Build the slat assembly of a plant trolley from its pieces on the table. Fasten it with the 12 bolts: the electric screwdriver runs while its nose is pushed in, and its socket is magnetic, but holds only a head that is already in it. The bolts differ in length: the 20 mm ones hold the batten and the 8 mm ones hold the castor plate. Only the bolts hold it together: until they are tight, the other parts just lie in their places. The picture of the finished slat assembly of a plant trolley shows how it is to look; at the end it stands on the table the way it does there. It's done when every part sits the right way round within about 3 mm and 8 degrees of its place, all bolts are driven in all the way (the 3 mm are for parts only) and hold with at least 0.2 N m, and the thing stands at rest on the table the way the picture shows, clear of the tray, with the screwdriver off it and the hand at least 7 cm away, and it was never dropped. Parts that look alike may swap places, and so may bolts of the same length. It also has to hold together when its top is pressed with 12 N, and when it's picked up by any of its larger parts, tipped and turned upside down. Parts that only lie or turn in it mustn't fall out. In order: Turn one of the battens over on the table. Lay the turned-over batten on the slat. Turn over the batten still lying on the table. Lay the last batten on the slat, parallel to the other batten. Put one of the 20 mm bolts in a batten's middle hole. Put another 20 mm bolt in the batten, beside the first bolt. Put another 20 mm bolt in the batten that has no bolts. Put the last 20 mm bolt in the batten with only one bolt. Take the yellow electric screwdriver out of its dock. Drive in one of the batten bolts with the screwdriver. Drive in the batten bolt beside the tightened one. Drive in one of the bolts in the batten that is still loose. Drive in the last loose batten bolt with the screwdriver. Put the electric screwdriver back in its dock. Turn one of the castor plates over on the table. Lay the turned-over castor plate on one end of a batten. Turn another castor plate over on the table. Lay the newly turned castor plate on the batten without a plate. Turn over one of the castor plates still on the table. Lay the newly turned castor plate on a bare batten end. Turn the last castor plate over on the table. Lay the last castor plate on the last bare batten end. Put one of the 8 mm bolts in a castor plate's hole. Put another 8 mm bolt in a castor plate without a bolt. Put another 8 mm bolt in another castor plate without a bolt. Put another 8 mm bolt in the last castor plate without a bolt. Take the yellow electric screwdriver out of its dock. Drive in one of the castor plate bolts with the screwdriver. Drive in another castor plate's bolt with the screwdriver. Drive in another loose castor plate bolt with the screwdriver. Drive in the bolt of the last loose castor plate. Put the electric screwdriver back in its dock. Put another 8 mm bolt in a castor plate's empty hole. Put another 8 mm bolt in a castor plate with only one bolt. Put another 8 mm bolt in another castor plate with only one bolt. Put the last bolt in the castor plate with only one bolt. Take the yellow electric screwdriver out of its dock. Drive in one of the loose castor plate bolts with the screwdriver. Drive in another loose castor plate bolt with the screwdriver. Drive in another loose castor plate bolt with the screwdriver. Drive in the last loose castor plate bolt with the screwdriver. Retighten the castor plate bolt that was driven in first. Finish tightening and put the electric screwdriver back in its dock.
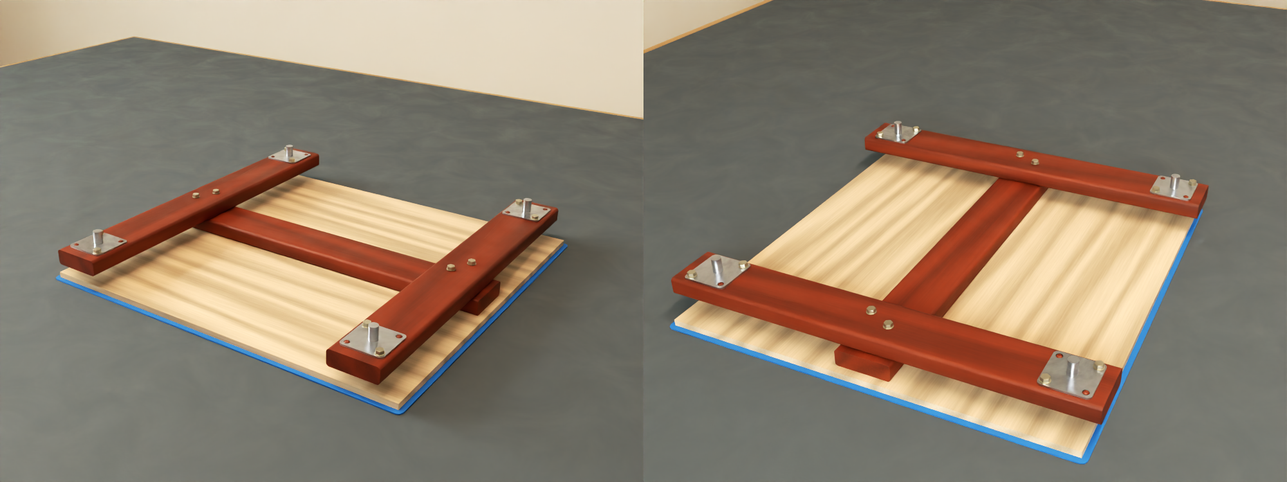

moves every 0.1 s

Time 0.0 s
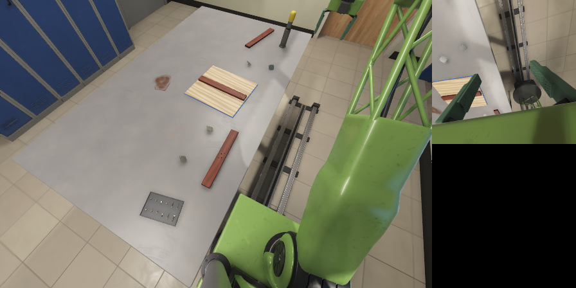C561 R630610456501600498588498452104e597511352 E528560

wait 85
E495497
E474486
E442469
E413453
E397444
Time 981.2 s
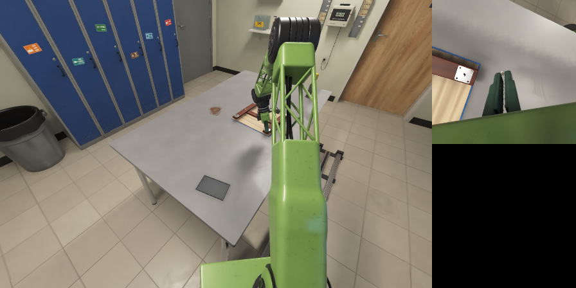C543 R583672465525593473482477404006e559532398 E495542

R511509534512526499500
R511509534512526500500
R511510534512526500500
R511509532510525500500
R509507525508519500500
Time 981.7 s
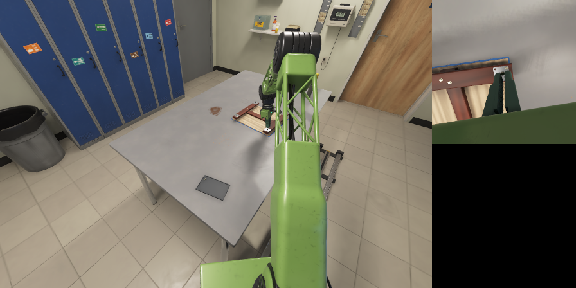C543 R589677483515597482438495422006e567542404 E495542

R506505517506512500500
R502502508503506500500
R500501503501502500500
R500500500
hold
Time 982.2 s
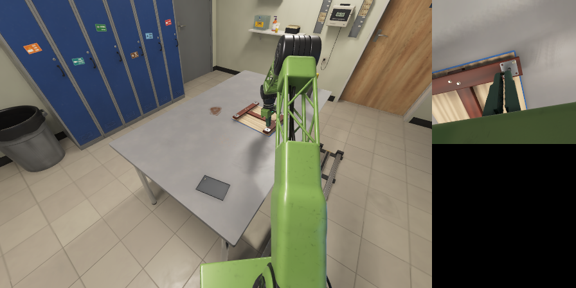C543 R590678487514598485432499427006e568545406 E495542

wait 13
R499501501
R498504502
R496506503
R495507504
R496507504
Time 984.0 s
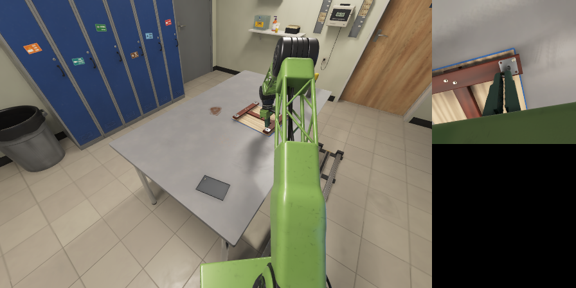C543 R589680488514598485432498427006e568547407 E495542

R498506502
R500504501
R500503500
R500504500
hold
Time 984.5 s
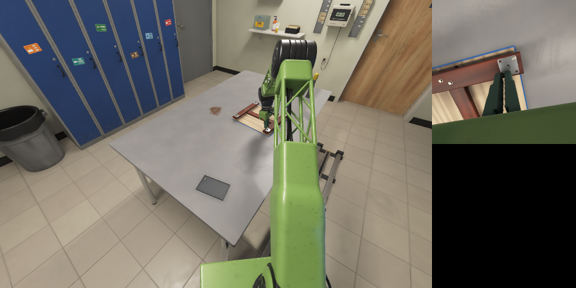C543 R589682489514598485432499427006e567548408 E495542

hold
hold
hold
hold
R500501500
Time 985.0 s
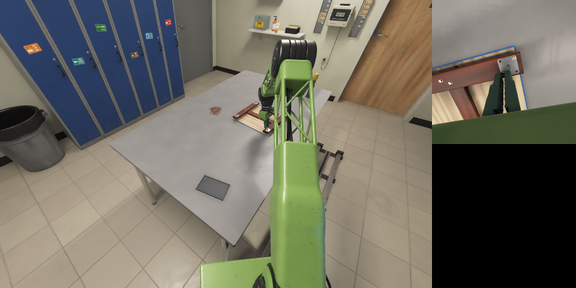C543 R588682489514598485432499427006e567548408 E495542

R500500500
R499499500
R498499501
R498499502
R499501502
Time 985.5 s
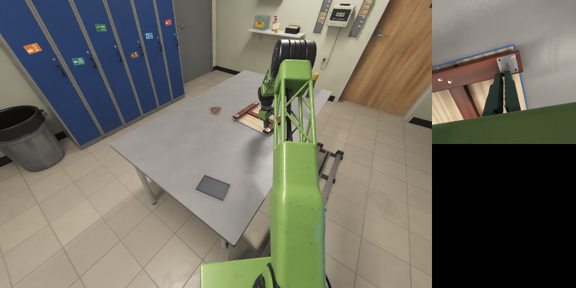C543 R588682489514598485432498427006e567548408 E495542

R500502501
R500503500
hold
hold
hold
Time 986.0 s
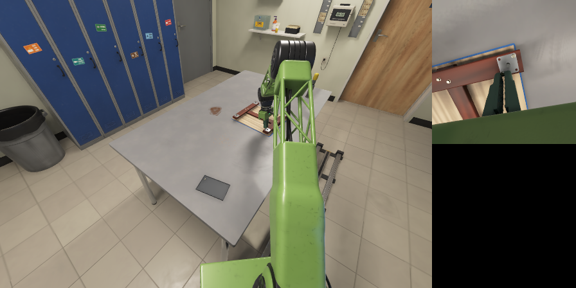C543 R588683489514598485432499427006e567549409 E495542

hold
hold
hold
R500501500
hold
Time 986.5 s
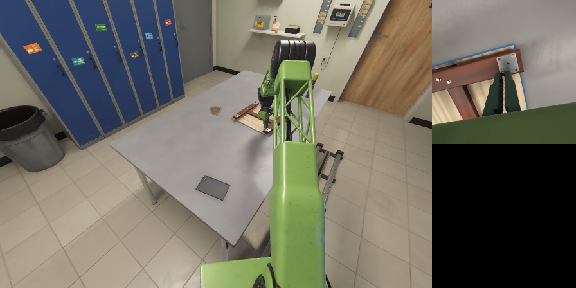C543 R588683489514598485432498427006e567549409 E495542

R500502499
R500503499
hold
R500503500
hold
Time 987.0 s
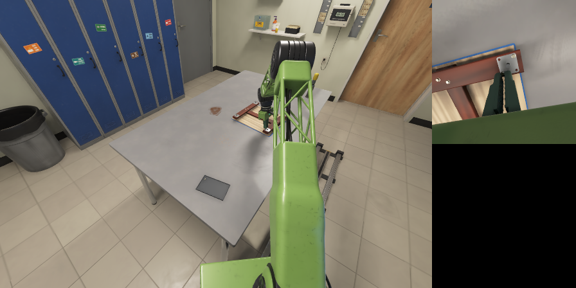C543 R588683489514598485432499427006e567549409 E495542

hold
hold
hold
hold
R500502500
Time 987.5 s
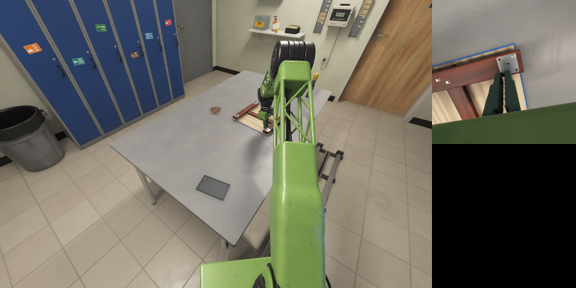C543 R588683489514598485432499427006e567549409 E495542

R500500499
R500499499
hold
hold
hold
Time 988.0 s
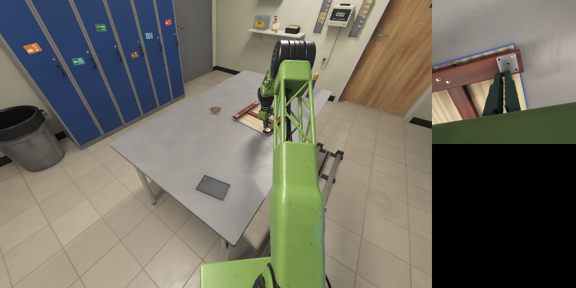C543 R588683489514598485432499427006e567549408 E495542

R501501499
R500502499
R500503499
hold
hold
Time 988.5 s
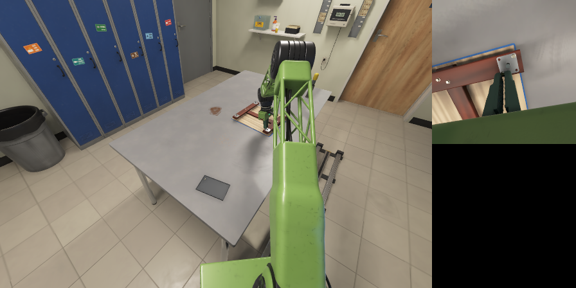C543 R588683489514598485432499427006e567549409 E495542

hold
hold
hold
R501501499
R501499499
